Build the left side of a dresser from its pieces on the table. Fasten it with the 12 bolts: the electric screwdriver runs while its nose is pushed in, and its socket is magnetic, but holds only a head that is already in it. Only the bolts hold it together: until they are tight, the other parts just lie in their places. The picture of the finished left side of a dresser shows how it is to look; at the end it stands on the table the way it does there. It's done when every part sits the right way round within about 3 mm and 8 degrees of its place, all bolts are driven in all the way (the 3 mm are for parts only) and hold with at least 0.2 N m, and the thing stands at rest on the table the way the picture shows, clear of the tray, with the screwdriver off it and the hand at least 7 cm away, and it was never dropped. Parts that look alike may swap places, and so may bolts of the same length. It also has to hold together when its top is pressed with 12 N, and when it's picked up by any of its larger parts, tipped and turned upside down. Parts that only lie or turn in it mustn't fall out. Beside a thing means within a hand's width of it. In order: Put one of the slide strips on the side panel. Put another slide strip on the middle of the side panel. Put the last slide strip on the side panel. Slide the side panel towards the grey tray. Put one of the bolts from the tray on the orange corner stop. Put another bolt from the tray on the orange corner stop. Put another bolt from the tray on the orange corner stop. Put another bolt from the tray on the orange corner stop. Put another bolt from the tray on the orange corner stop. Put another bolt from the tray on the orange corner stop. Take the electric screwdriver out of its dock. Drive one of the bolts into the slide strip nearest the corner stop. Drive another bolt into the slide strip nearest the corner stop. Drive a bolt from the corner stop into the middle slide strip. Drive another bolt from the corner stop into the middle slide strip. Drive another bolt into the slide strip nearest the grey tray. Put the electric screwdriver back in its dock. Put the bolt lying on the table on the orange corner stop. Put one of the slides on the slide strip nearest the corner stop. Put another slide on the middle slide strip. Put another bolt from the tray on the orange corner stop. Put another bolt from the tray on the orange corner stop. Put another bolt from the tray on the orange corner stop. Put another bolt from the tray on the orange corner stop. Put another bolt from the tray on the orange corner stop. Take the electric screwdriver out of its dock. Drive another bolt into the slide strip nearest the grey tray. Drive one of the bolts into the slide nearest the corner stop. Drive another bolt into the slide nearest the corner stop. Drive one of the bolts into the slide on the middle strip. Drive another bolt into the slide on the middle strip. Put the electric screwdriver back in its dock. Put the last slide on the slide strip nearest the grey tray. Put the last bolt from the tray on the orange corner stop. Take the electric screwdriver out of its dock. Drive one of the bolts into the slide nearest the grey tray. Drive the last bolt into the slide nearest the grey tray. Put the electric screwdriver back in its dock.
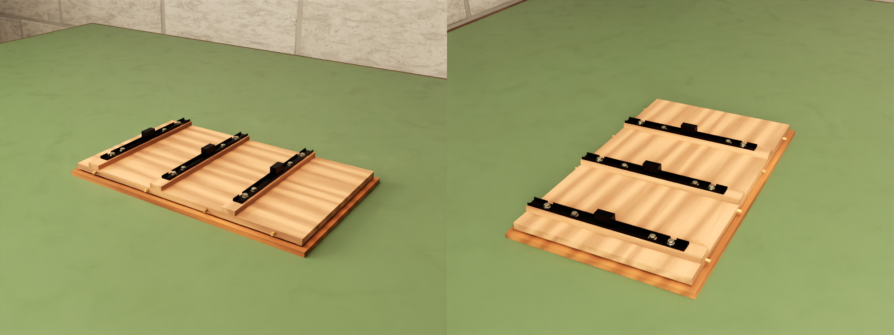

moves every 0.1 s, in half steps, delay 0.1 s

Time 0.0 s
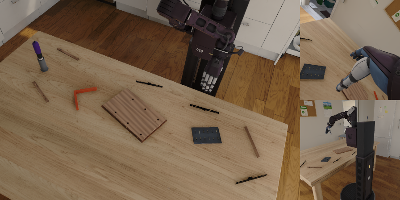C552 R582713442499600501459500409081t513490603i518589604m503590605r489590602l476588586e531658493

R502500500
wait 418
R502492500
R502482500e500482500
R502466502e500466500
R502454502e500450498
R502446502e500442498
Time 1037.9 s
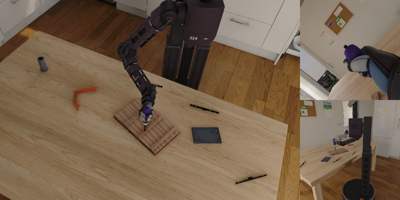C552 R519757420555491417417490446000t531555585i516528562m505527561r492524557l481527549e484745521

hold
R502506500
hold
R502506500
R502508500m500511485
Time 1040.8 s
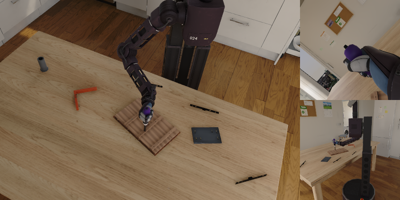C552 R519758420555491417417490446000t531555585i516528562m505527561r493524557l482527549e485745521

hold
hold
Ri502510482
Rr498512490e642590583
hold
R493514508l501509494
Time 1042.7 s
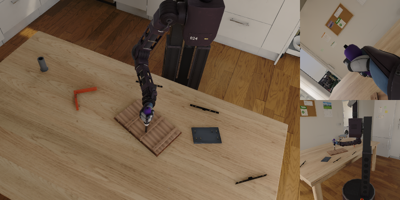C552 R521758420555489417417488446000t531555585i516529562m504527562r493524557l482527550e503756531

R547506540477500538500
R549514540477500540500m501511485
R549520538479500541500
R540518533481500535500
R523508520
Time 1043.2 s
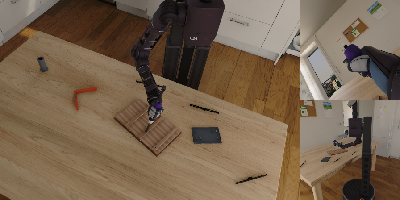C552 R532759428558489419425455452000t531555585i516529562m505527561r493524557l482527550e502756531

R507496509499500510500
R502486504m500511485
R500484502
R502488502502500504500
hold
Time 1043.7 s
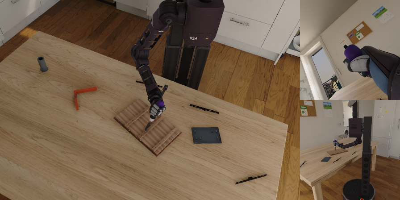C552 R534758430559490420427449453000t531555585i516528562m505527561r493524557l481527549e502756532

Ri501509481
hold
hold
hold
hold
Rt497504498l502508494
Ri502509481
Rm500511485
Rl501510493
Rr499512490
hold
hold
hold
hold
Ri502509480
hold
Rt498505497
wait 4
Rm499512486r499513491
hold
hold
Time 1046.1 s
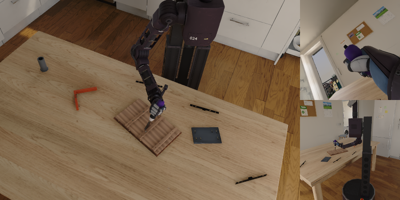C552 R534758430559491420428449453000t531555586i516528562m504527561r493524557l481527549e502756533

hold
Rm500511486
hold
hold
Rt498505497m501511485r499512490
hold
hold
hold
Rl500510493
hold
Ri502510481
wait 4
Rr498512490
Ri502510482
hold
Rt498506497
hold
hold
Rr499512490
Rt498506496
Rm500511485
hold
hold
hold
Rl501509492
hold
hold
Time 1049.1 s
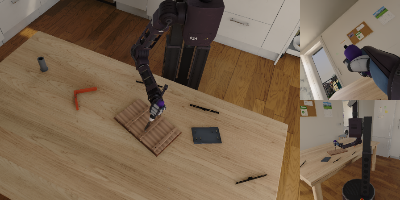C552 R534758430559491420428449453000t531555586i516528561m505527561r493524557l481527549e502756533

hold
R500492500
R498480500
R487480511503496510500
R470496528508492523500
R449516544513490535500
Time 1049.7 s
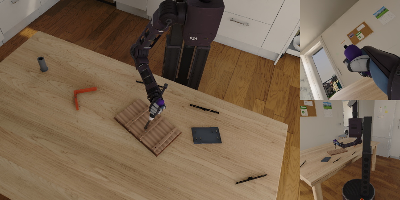C552 R533755431560492420429448453000t531555586i516528561m505527561r493524557l481527549e500755534

R436530555515486539500
R431538559517484543500t497506496
R431542561517484543500
R431544561517486541500
R433544559515488539500i501510483
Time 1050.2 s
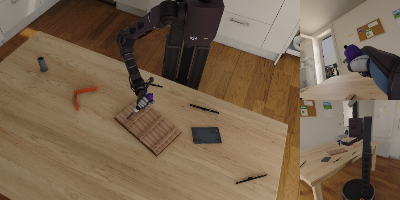C552 R518763444566522428454436439000t531555585i516528561m505527561r493524557l481527549e480738542

R433544559515488539500
R432544557513486537500
R430544557513486535500
R430544557513488535500
R431544559513490535500i502510483
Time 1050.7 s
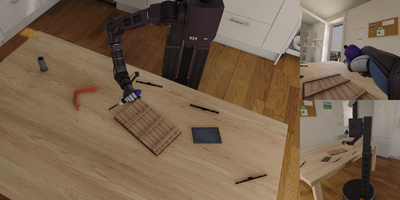C552 R502775459562549439481434427000t531555585i516528561m505527561r493524557l481527549e468721543

R434542557514490533500r499513490
R434542555512488533500
R432540555512488531500
R430540557512490531500
R428538557512492529500
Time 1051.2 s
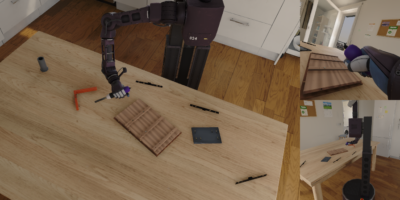C552 R485786473552570451506440420000t531555585i516528561m505527561r493524557l481527549e464713541

R428536553512492529500
R434532547510492527500l501510493
R441528540508492523500
R451528534509494519500
R460530525507496515500
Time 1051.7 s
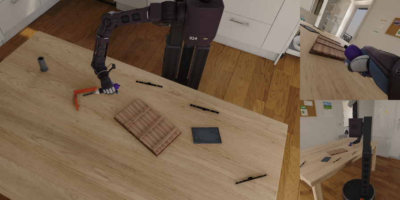C552 R468795486538583460523450417000t531555585i516528562m505527561r493524557l481527549e464713541

R473534514
R482532503502498506500
R490528499
R494518498
hold
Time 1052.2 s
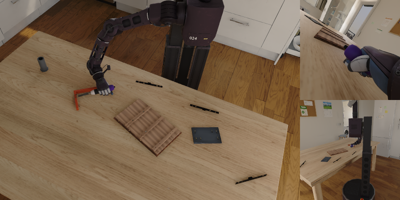C552 R461803489534587464529454416000t531555585i516528562m505527561r493524557l481527549e467721539

hold
hold
hold
hold
Rr499512490
Rm500511486
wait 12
R500496502
R500494504
Rt498506496
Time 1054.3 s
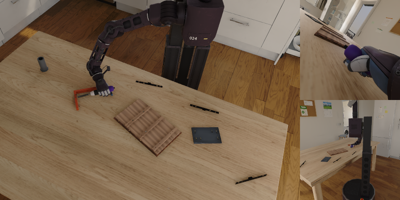C552 R460805489534587464529454416000t531555585i516528562m505527561r493524557l481527549e468723538

hold
hold
hold
Rr498512490
hold
Rm501511485
hold
hold
Rm500511485l500509492
Rr499512490
hold
hold
Rl501509492
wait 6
R498498498
R496498498
R494500498
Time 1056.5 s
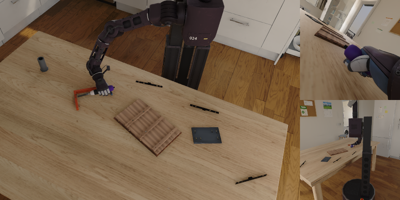C552 R460804490534587464529454416000t531555585i516528562m505527561r493524557l481527549e468723538

hold
R498498498
hold
hold
R500498498
Rt498507497i502510484
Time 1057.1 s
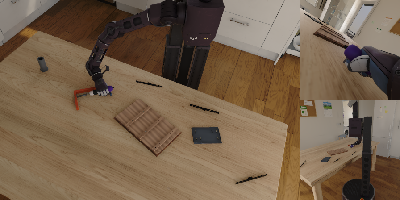C552 R459805489533587464528454416000t531555585i516528562m505527561r493524557l481527549e468724538

hold
hold
hold
R500496500
Ri502510483
Rt497507495r499512490
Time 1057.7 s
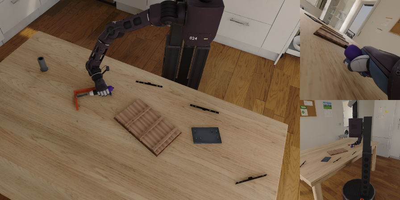C552 R459805489533587464529454416000t531555586i516528562m505527561r493524557l481527549e468724538

hold
hold
Rt497506496
Rm499511485
hold
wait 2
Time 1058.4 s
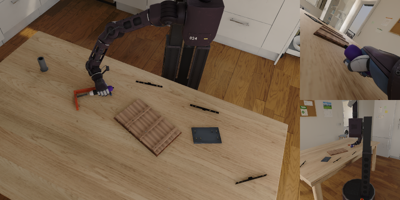C552 R459805489533587464529454416000t531555585i516528562m504527561r493524557l481527549e468724538

Rm500511485
Rt497505497
hold
hold
hold
Rl501509493
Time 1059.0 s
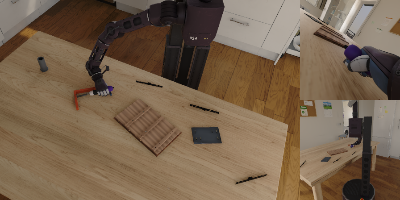C552 R459805489533587464529454416000t531555585i516528562m504527561r493524557l481527549e468724538

Rm501511485
hold
Rt498505497
hold
hold
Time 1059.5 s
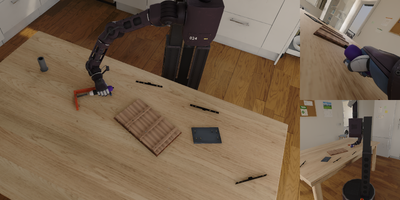C552 R459805489533587464529454416000t531555585i516528562m505527561r493524557l481527549e468724538

hold
R500496498
R500494498
Rm500511485
hold
Ri501510482
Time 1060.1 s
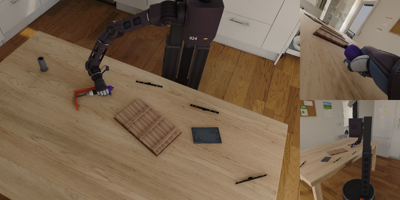C552 R458804489533587464529454416000t531555585i516528562m505527561r493524557l481527549e468724538

R502498500
hold
Rt497504497l502508493
hold
hold
hold
Rt498504498
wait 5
Ri502510483
hold
Rt498505498
hold
Rm499511485
Rr498512490
hold
hold
hold
Rm500511485
Rt498506496
Rm501511485
hold
hold
Rl501508493
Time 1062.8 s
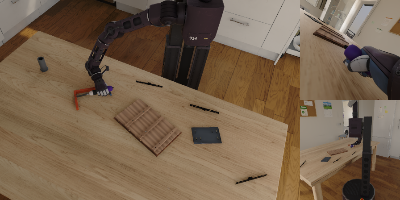C552 R458804489533587464529454416000t531555586i516528562m505527561r493524557l481527549e468724538

hold
Rr499513490
hold
hold
hold
hold
hold
hold
hold
hold
Ri502510482
hold
hold
hold
hold
hold
hold
hold
hold
hold
Rm500511486
hold
hold
hold
hold
hold
hold
Rr499512490
hold
hold
hold
hold
hold
hold
hold
hold
hold
Rm500511485
hold
hold
Rt497506496
hold
hold
hold
hold
hold
Ri501510483
Rt498505497
hold
hold
hold
hold
Ri502510483
hold
hold
hold
hold
hold
Rt497506497
hold
hold
hold
hold
hold
hold
hold
hold
hold
Rt498506497
hold
hold
hold
hold
hold
Rt498506496
hold
hold
hold
hold
Rt497506496
hold
hold
hold
hold
hold
hold
hold
hold
Rr498512490
hold
hold
hold
Rt498505497
hold
hold
Rr499512490
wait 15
Rr499512490
hold
hold
hold
hold
hold
Rl502509494
hold
Rt498504498
hold
hold
hold
hold
hold
hold
hold
Rt497505497
hold
hold
hold
Rl501508493
Ri502510482
hold
hold
Rt498505497
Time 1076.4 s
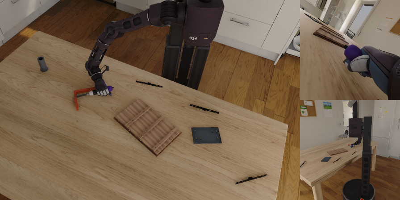C552 R458804489533587464529454416000t531555586i516528561m505527561r493524557l481527549e468724538

hold
hold
hold
hold
hold
hold
hold
hold
hold
hold
Rm501511485
hold
Ri502510483
hold
Rm500511485
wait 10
Rm500511485
hold
hold
Rt498506497
hold
hold
hold
hold
hold
hold
hold
hold
Rt497506496
hold
hold
Ri501510483
hold
hold
hold
hold
hold
Ri502510483
hold
hold
hold
hold
hold
R502496498
R502484498
R504470498500502500500e489472513
R517454491498504496500
R533446482499506490500
R557448466497508482500
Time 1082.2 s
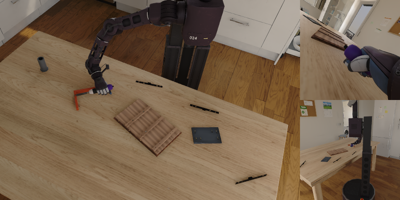C552 R459801489534587463528454416000t531555586i516528561m505527561r493524557l481527549e466719540

R573452457498510474500
R584454452496512470500
R584452452496514470500
R582448452496516468500m499511485
R582446452496516468500
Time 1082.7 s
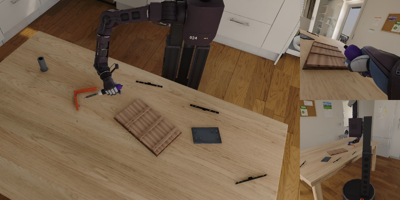C552 R476788479548577458509448415000t531555586i516528561m505527561r493524557l481527549e463709542

R580446452495514465500
R580448452495514465500
R578446450495516463500m500511485
R574446449495518463500
R574446447495518463500m501511485
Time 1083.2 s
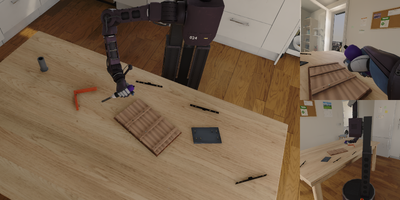C552 R496775466562559448482446418000t531555586i516528561m504527561r493524557l481527549e464711545

R574446445495518462500
R574448443495520460500
R575448441495522456500
R575450439495522454500
R573450439496522452500
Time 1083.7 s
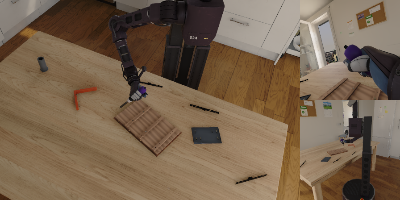C552 R512763454568537437455453424000t531555586i516528561m505527561r493524557l481527549e474726551

R568456443496522452500t498505496
R566460449495524454500
R560468454495522456500
R553476460495520458500i502510483
R541492467495516465500t498505498e606544474
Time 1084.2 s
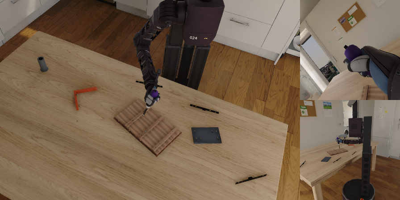C552 R529750439563504422425477438000t531555584i516528561m505527561r493524557l481527549e509753552

R530508474498512476500e538522475
R515520485501506488500
R506522494
R504516500
R504506500500500500500
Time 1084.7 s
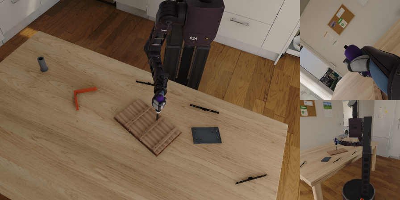C552 R534751434555490417417491445000t531555586i516528561m505527561r493524557l481527549e520759547

hold
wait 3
Rl502508493
hold
hold
hold
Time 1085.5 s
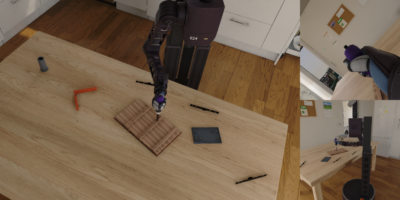C552 R535752434555490417417491445000t531555586i516528561m505527561r493524557l481527549e519759547

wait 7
R500502500
R500504500
R500504500
hold
Rm500511485
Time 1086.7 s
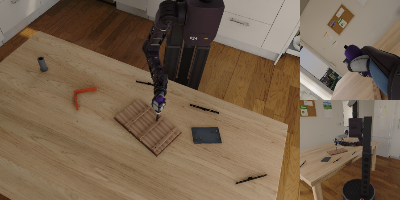C552 R534753434555490417417491446000t531555586i516528561m505527561r493524557l481527549e518759547

hold
hold
hold
hold
hold
Rt498506496
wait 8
R502502500
R502506500
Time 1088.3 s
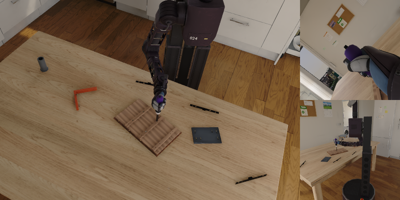C552 R534753434555490417417491446000t531555585i516528561m505527561r493524557l481527549e518759547

R502508500
R502510500t497505497
R502510500
R502510500
R502508500
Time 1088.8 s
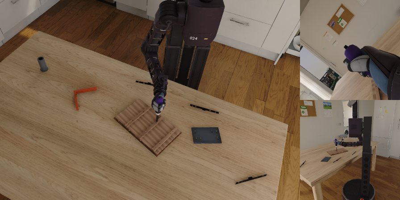C552 R534755434555490417417491445000t531555585i516528561m505527561r493524557l481527549e516758546

R502508500
R502508498
R502510498
R504510498
R504508498
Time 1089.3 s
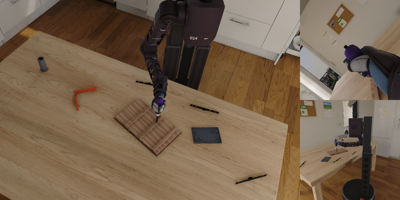C552 R534756434555490417417490445000t531555585i516528561m505527561r493524557l481527549e515758545

Rm499511484
hold
Rl501508493
Rm500511485
hold
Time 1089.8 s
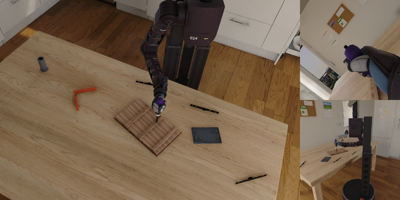C552 R535757433555491417417490445000t531555585i516528561m504527561r493524557l481527549e515758545

hold
R502506498
hold
hold
hold
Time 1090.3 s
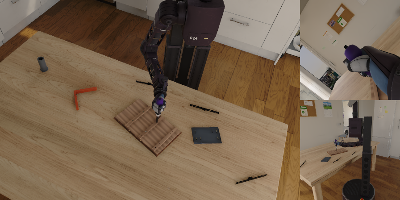C552 R535757433555491417417490445000t531555585i516528561m504527561r493524557l481527549e515758545

hold
hold
Rt498505497
Rm501511485
R502506498
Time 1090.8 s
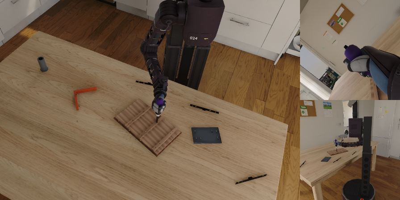C552 R535757433555491417417490445000t531555585i516528561m504527561r493524557l481527549e515758545

hold
hold
hold
hold
Rm500511485
